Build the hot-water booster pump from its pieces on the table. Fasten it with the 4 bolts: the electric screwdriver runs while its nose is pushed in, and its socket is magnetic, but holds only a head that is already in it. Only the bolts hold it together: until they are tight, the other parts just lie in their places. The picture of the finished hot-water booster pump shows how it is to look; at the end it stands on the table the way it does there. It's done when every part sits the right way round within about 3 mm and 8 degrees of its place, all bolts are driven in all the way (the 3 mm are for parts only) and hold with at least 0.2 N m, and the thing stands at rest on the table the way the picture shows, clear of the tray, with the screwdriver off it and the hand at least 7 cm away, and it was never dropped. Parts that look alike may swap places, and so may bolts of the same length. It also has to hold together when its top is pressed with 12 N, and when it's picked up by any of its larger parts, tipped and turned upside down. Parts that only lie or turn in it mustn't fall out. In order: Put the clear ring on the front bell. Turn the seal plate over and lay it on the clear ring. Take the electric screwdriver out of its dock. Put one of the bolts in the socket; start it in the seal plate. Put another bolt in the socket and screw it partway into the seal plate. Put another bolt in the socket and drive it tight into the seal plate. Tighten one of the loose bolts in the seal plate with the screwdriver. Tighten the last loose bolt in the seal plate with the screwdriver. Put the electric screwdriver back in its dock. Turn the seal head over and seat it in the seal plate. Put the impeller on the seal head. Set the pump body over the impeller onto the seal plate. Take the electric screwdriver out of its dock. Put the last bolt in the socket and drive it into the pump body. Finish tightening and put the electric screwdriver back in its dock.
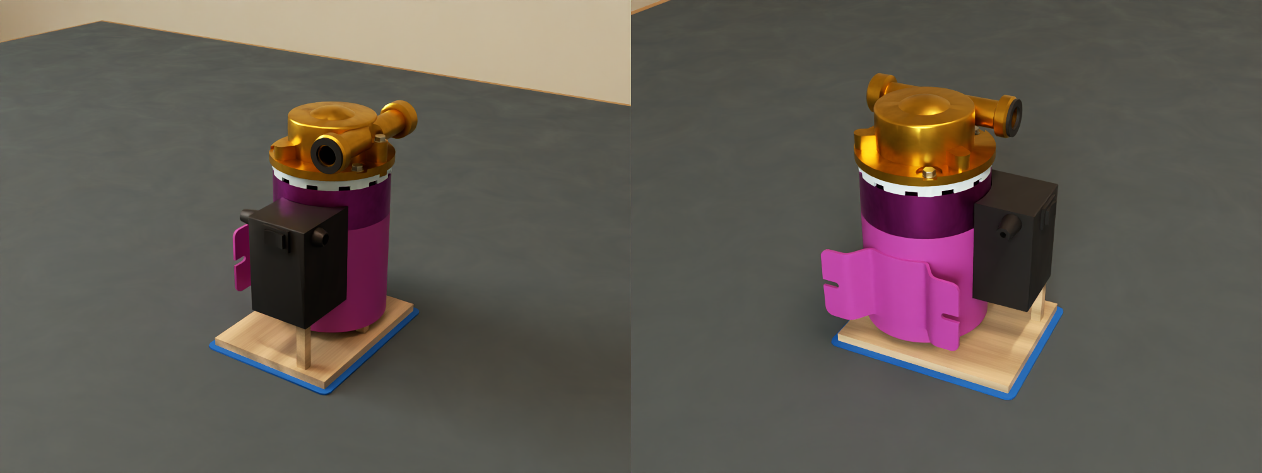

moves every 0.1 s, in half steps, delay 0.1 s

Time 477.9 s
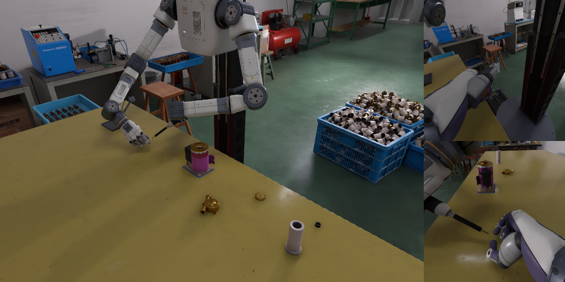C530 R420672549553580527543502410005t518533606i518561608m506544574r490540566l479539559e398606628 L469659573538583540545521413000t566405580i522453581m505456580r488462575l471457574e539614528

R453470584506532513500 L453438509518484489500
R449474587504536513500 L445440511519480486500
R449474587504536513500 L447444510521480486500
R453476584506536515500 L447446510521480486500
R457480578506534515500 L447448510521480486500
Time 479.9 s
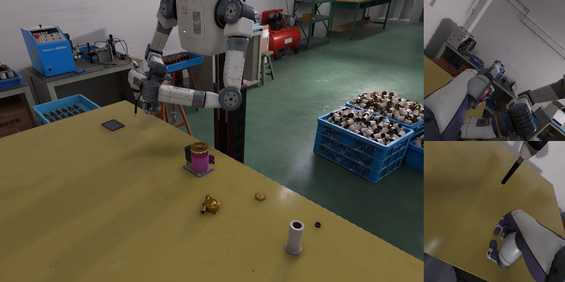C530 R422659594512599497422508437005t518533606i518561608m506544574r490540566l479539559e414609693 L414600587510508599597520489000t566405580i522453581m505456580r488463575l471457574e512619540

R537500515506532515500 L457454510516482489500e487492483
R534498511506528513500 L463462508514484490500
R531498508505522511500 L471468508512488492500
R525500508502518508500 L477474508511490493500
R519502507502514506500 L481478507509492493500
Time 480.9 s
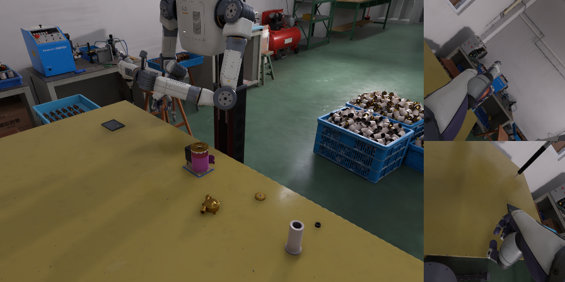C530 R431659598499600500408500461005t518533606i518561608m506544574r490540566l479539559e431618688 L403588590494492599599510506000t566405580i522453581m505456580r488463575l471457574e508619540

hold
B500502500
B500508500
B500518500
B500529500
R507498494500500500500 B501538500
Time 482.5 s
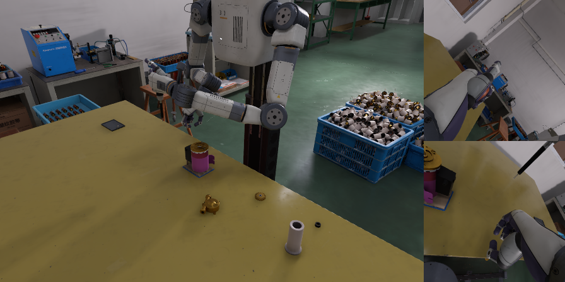C530 R477659547500600500408500461005t518533606i518561608m506544574r490540566l479539559e480618635 L449588539494492599599510506000t566405580i522453581m505456580r488463575l471457574e557619487

B500563500
B500558500
B501551500
B501544500
B500535500
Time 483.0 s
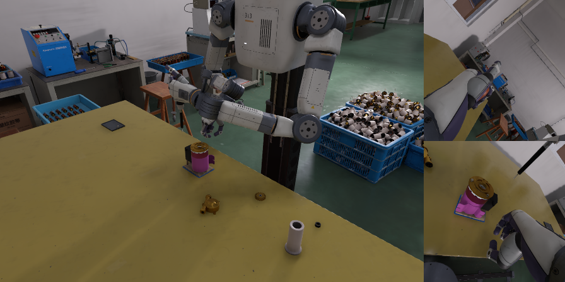C530 R496659527500600500408500461005t518533606i518561608m506544574r490540566l479539559e496618617 L468588519494492599599510506000t566405580i522453581m505456580r488463575l471457574e573619469

B500524500
B500514500
hold
hold
hold
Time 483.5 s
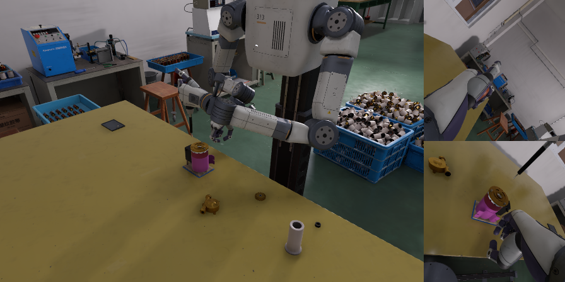C530 R504659518500600500408500461005t518533606i518561608m506544574r490540566l479539559e504618609 L476588510494492599599510507000t566405580i522453581m505456580r488463575l471457574e581619461

hold
hold
hold
hold
hold
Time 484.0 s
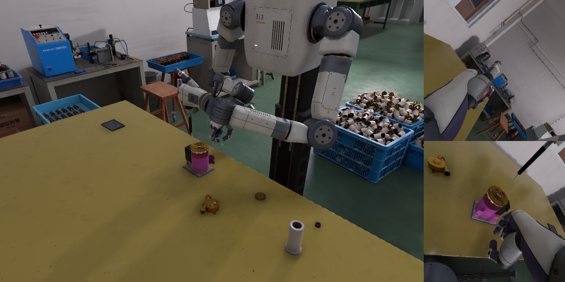C530 R504659519500600500408500461005t518533606i518561608m506544574r490540566l479539559e504618609 L475588510494492599599510506000t566405580i522453581m505456580r488463575l471457574e581619461

hold
hold
hold
hold
hold
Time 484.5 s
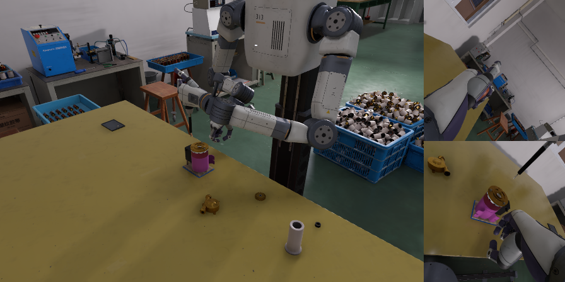C530 R504659519500600500408500461005t518533606i518561608m506544574r490540566l479539559e504618609 L475588511494492599599510506000t566405580i522453581m505456580r488463575l471457574e581619461

hold
L501506502
L501514504498502501500
R502500501 L503522503
L503526503500502500500
R502502501500502500500 L501526502
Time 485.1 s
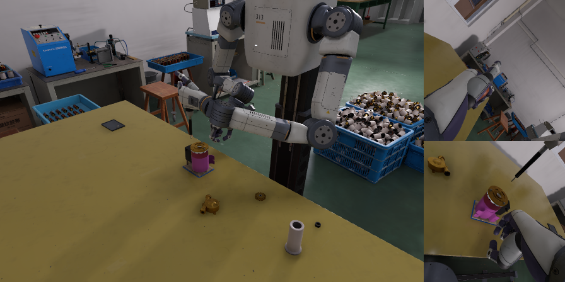C530 R504659519500600500408500461005t518533606i518561608m506544574r490540566l479539559e504618609 L476592511495492600599510505000t566405580i522453581m505456580r488463575l471457574e581619462

L501522502
L500512500
L500506500
hold
hold
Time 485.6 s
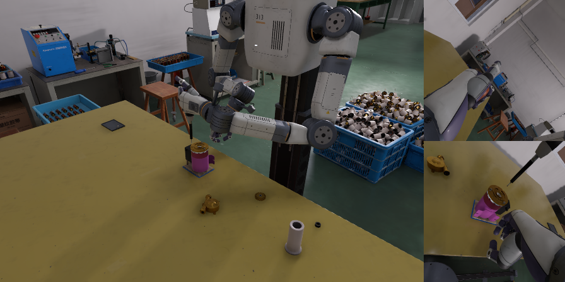C530 R504659519500600500408500462005t518533606i518561608m506544574r490540566l479539559e504618609 L476596511496491600599510505000t566405580i522453581m505456580r488463575l471457574e582620464

hold
hold
hold
hold
hold
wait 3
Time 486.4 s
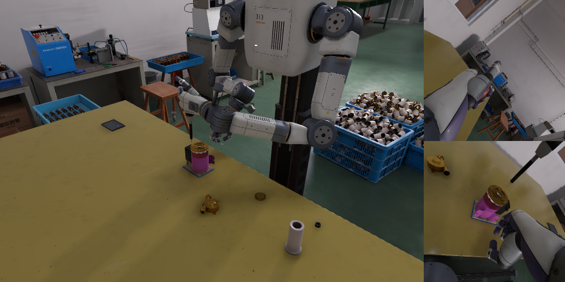C530 R504659519500600500408500462005t518533606i518561608m506544574r490540566l479539559e504618609 L476596511496491600599510505000t566405580i522453581m505456580r488463575l471457574e582620464

hold
hold
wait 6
L500504500
L499514498499500498500
L499522498
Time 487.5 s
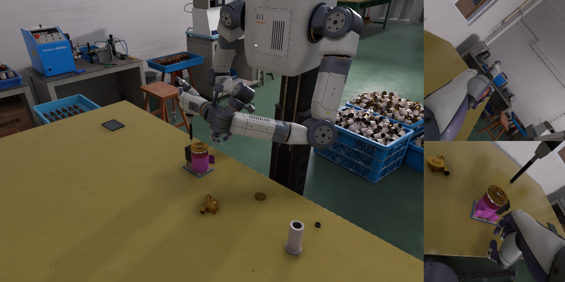C530 R504659519500600500408500462005t518533606i518561608m506544574r490540566l479539559e504618609 L476597511496491600599509505000t566405580i522453581m505456580r488463575l471457574e582620464

L499522498
L501516498
hold
hold
hold
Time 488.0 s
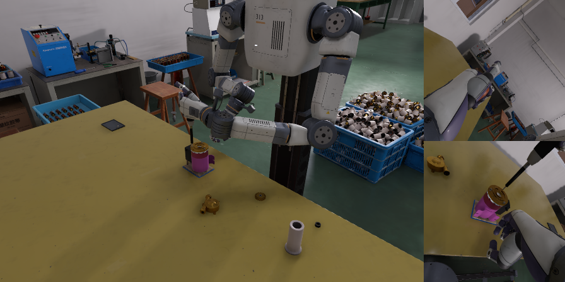C530 R504659519500600500408500462005t518533606i518561608m506544574r490540566l479539559e504618609 L476600511496491599599509505000t566405580i522453581m505456580r488463575l471457574e583621465

hold
hold
hold
hold
hold
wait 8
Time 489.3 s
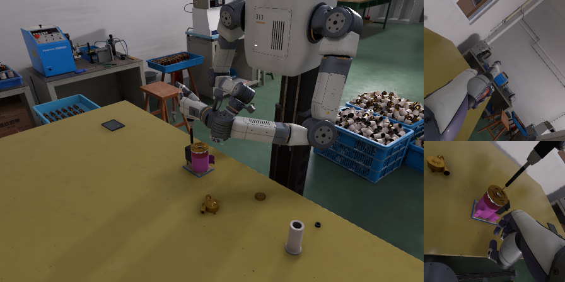C530 R504659519500600500408500462005t518533606i518561608m506544574r490540566l479539559e504618609 L476600511496491600599509505000t566405580i522453581m505456580r488463575l471457574e583621465

hold
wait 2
L497500503
L495500505
L495500505
hold
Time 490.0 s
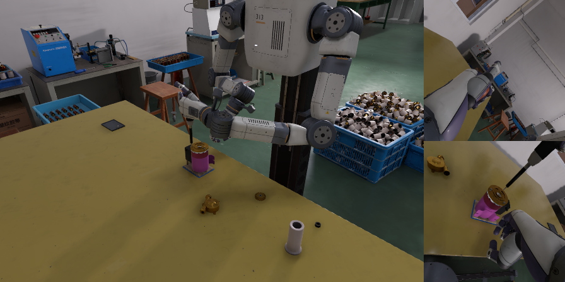C530 R504659519500600500408500462005t518533606i518561608m506544574r490540566l479539559e504618609 L475600511496491599599509505000t566405580i522453581m505456580r488463575l471457574e582621466

hold
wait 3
L501500498
L503500497
L503500497
hold
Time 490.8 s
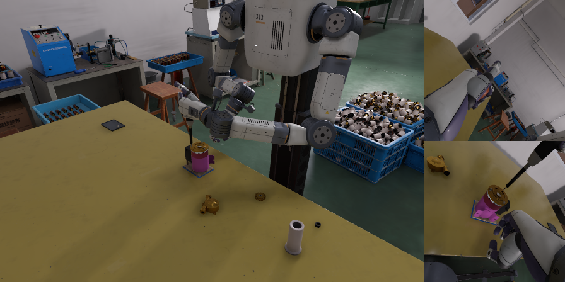C530 R504659519500600500408500462005t518533606i518561608m506544574r490540566l479539559e504618609 L475601511496491600599509505000t566405580i522453581m505456580r488463575l471457574e582621466

hold
hold
hold
hold
hold
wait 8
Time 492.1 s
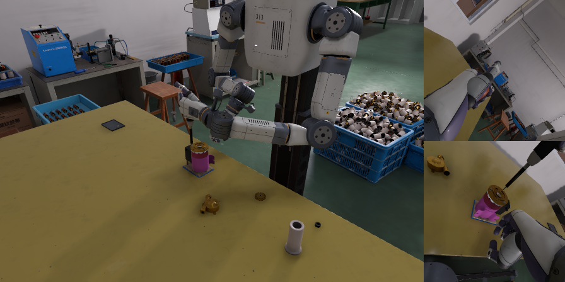C530 R504659519500600500408500462005t518533606i518561608m506544574r490540566l479539559e504618609 L475601511496491599599509505000t566405580i522453581m505456580r488463575l471457574e582621466

hold
hold
hold
hold
hold
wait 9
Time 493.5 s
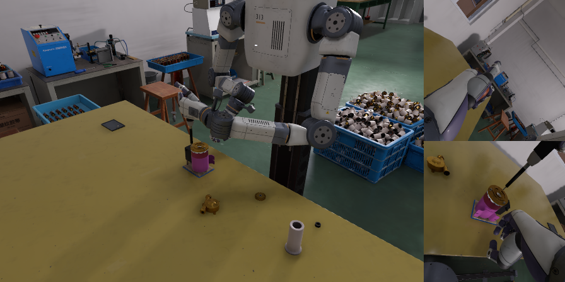C530 R504659519500600500408500462005t518533606i518561608m506544574r490540566l479539559e504618609 L475601511496491599599509505000t566405580i522453581m505456580r488463575l471457574e582621466

hold
hold
hold
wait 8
L500500500
L500504500
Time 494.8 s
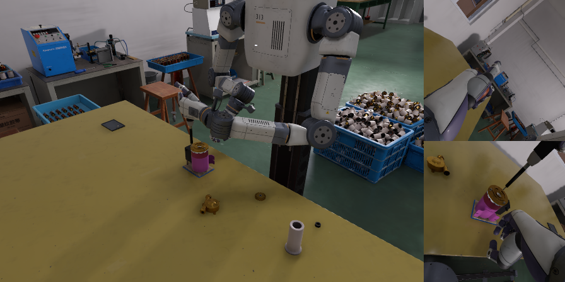C530 R504659519500600500408500462005t518533606i518561608m506544574r490540566l479539559e504618609 L475601511496491599599509505000t566405580i522453581m505456580r488463575l471457574e582621466

L500506500
L500508500
L500506500
L500506500r500499495
L500504500
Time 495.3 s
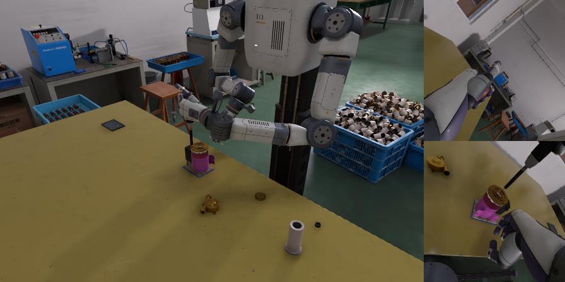C530 R504659519500600500408500462005t518533606i518561608m506544574r490540566l479539559e504618609 L475602511496491599599509505000t566405580i522453581m505456580r488463575l471457574e583621466

L498504501
L498504501
L500504500
L500504500
L500504500
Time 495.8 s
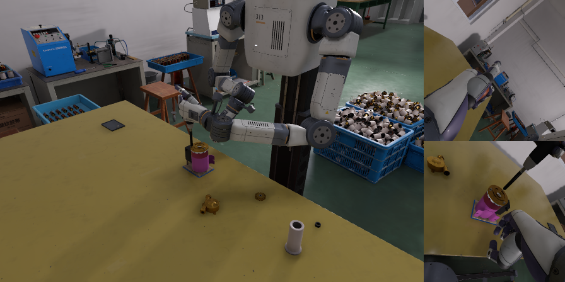C530 R504659519500600500408500462005t518533606i518561608m506544574r490540566l479539559e504618609 L475604511496491599599509505000t566405580i522453581m505456579r488463574l471457574e582621467

hold
L500500500498502501500
hold
hold
hold
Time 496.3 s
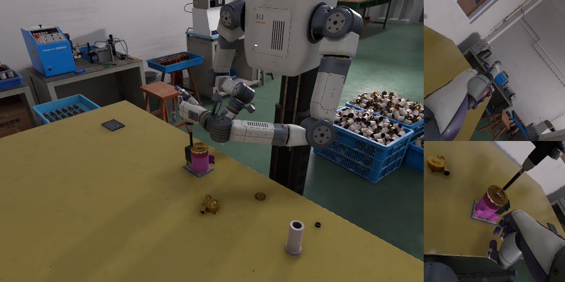C530 R504659519500600500408500462005t518533606i518561608m506544574r490540566l479539559e504618609 L475604511496491600600509505000t566405580i522453581m505456579r488463574l471457574e582621467

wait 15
L500502500
L502504501
L502506501
L504508501
L502508499
hold
hold
